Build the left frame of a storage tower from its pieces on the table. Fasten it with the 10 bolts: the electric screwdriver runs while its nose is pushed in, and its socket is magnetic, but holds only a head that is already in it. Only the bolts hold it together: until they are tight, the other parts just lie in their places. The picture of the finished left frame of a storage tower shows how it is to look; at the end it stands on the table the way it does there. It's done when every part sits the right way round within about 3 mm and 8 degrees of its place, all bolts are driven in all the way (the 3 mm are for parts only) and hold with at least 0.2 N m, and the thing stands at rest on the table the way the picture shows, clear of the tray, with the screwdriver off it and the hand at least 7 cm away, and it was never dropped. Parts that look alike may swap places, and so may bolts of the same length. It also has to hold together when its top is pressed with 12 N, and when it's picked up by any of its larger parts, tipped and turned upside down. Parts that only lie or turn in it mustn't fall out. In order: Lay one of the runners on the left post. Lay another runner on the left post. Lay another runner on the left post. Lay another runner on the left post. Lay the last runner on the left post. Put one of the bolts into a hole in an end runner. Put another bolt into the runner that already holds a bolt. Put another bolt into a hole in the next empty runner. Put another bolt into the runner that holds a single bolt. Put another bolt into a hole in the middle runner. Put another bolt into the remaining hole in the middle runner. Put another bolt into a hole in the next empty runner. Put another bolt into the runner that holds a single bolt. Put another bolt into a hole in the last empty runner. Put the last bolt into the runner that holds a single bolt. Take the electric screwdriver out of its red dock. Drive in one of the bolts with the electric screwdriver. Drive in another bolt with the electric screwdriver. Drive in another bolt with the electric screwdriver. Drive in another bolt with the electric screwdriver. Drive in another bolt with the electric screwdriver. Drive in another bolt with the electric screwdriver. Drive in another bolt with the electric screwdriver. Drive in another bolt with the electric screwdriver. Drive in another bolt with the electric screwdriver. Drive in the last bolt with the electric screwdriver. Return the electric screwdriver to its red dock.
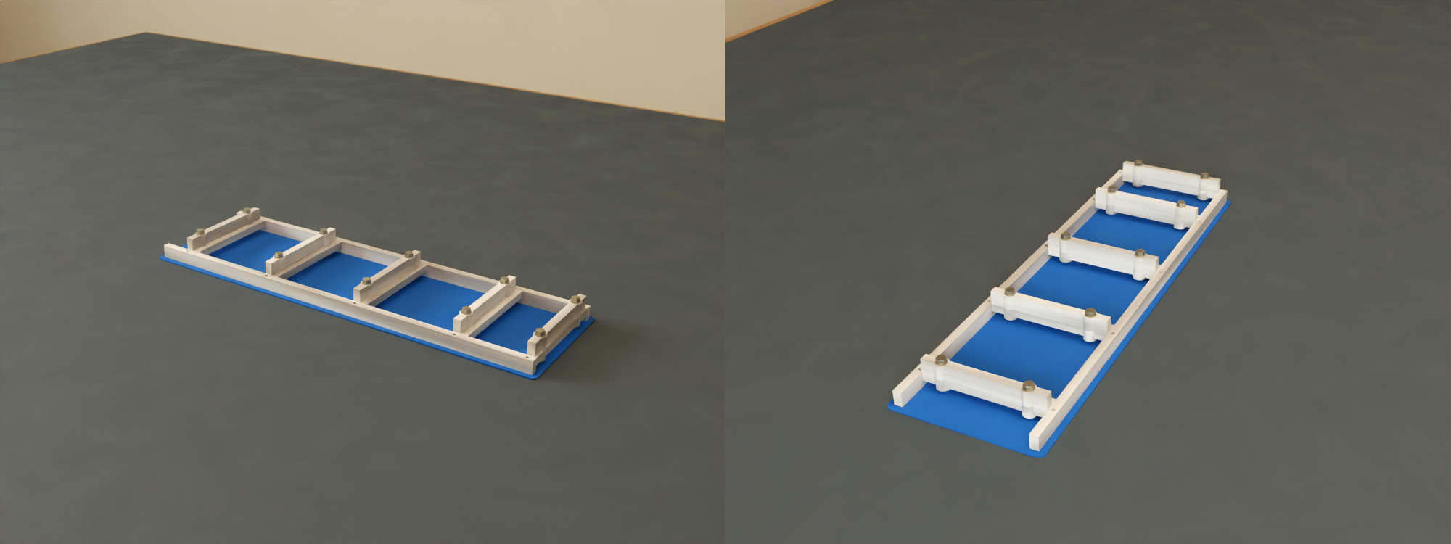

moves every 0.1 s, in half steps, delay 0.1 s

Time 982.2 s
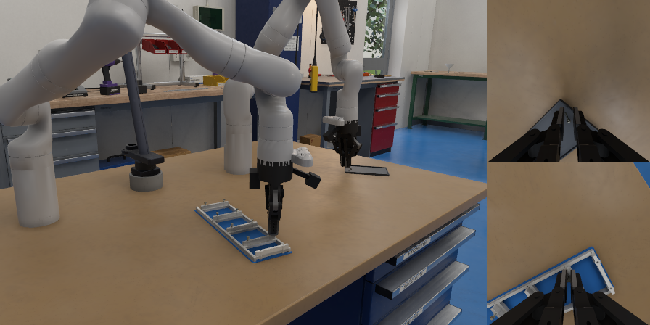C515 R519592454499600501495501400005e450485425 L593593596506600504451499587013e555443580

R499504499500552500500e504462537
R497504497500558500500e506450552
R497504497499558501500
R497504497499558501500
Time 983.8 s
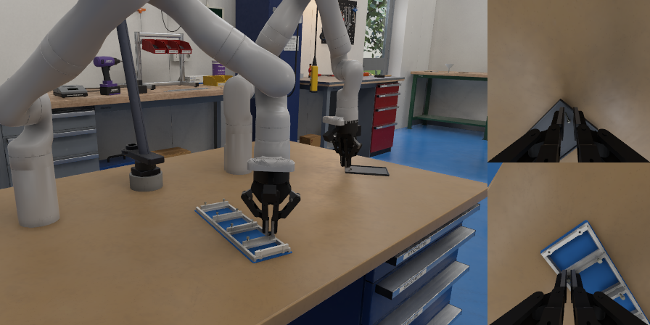C515 R516592451501600501401500517005e451469444 L593593596506600504451499587013e555443580

R496504502500560500500
R496504502500560500500
R497504503500562500500
R497504503499562501500
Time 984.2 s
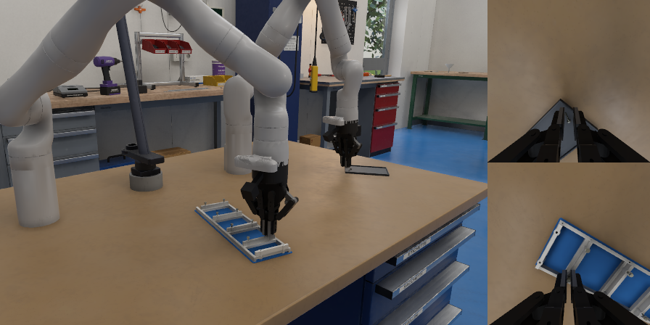C515 R515592451501600500418501558005e451466449 L593593596506600504451499587013e555443580

R497504503499560501500
R497504503500560500500
R497506503500560500500
R500504503500562500500
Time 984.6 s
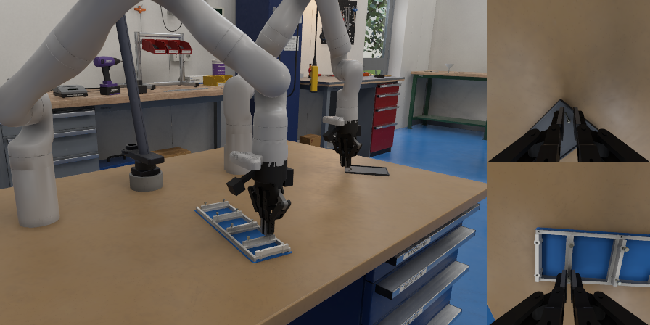C515 R514592452501600500452501588005e452465454 L593593596506600504451499587013e555443580

R500504503499562501500
R500504503499560501500
R502504504499560499500
R502504504499562499500
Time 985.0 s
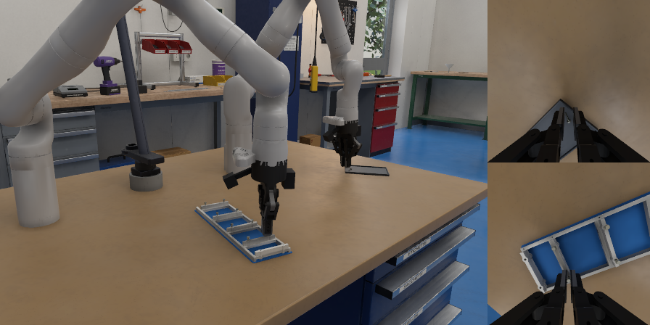C515 R514592454500600499495501600005e453464459 L593593596506600504451499587013e555443580

R502504504500562500500
R502504504500560500500
R502504504500560500500
R502504504500560500500e510502534
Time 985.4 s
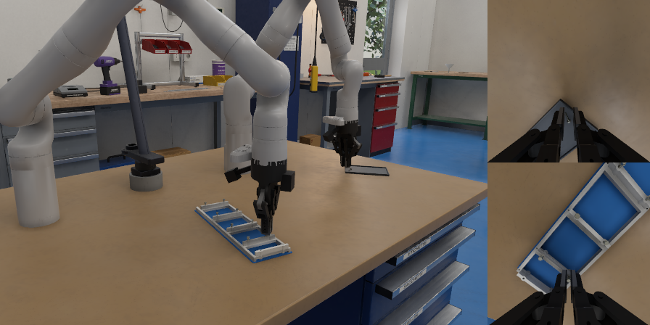C515 R514592455500600499540501592005e454463464 L593593596506600504451499587013e555443580

R503504503500560500500
R503504503499562501500
R503504503499562501500
R503504503499560499500
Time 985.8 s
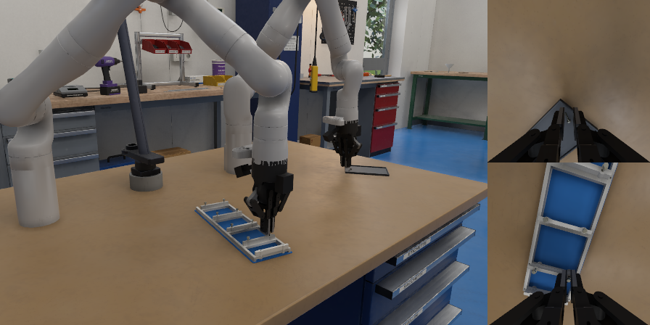C515 R515592456499600500576501565005e456463471 L593593596506600504451499587013e555443580

R506504503499560499500
R506504503500560500500
R506504503500560500500
R504504501500562500500
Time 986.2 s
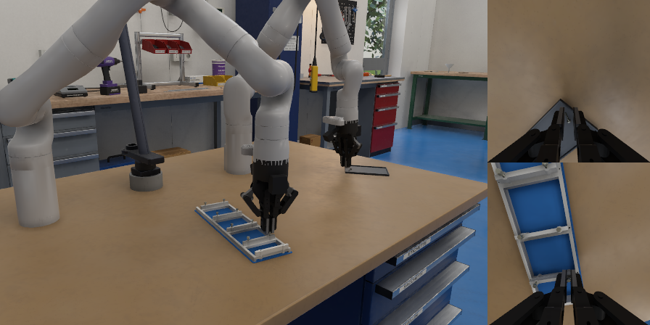C515 R516592457499600500597501525005e457464476 L593593596506600504451499587013e555443580

R504504501500562500500
R504504501500560500500
R504504501500560500500
R503504500500560500500
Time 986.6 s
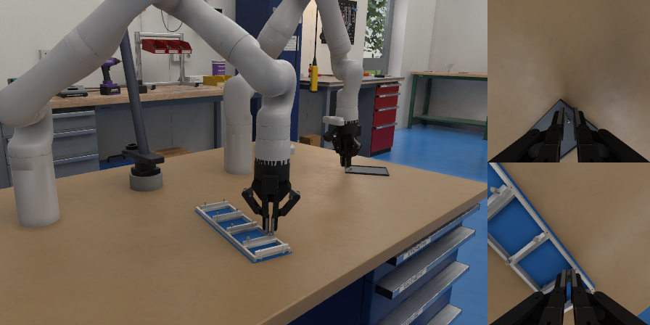C515 R517592457499600500598501480005e459465480 L593593596506600504451499587013e555443580

R503504500500560500500
R504504498499562501500
R504504498499562501500
R503504497500560500500
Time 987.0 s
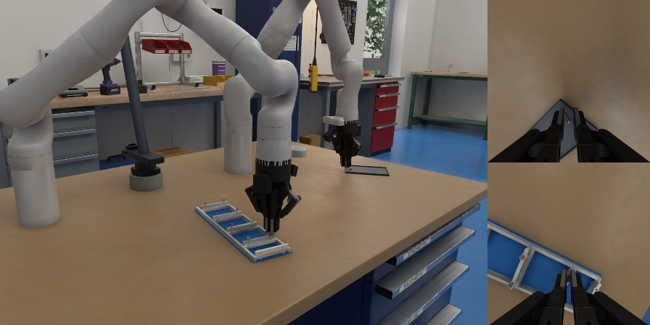C515 R518592456499600501579501439005e460467485 L593593596506600504451499587013e555443580

R503504497500560500500
R503504497500560500500
R503504497499560499500
R501504496499562499500
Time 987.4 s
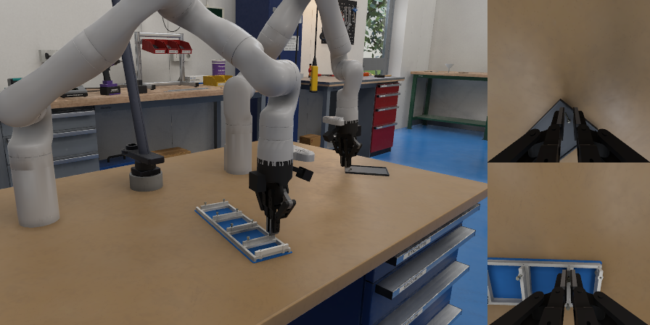C515 R519592455499600501545502411005e462470488 L593593596506600504451499587013e555443580

R500504497500562500500
R500504497500560500500
R500502497500560500500
R500502497500560500500
